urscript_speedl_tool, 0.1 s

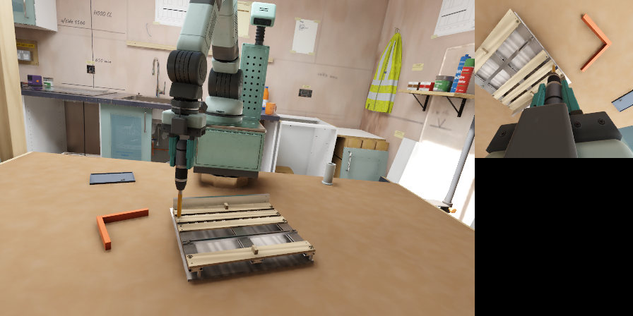R -115 210 652, 0 100 -1, -99 0 14, 31. Camera 1160, 3 27 96, 99 -11 0

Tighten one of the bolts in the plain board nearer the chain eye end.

speedl(in_tool([-0.010, 0.002, 0.000, 0.01, -0.06, 0.64]), a=5)
rq_move(254)
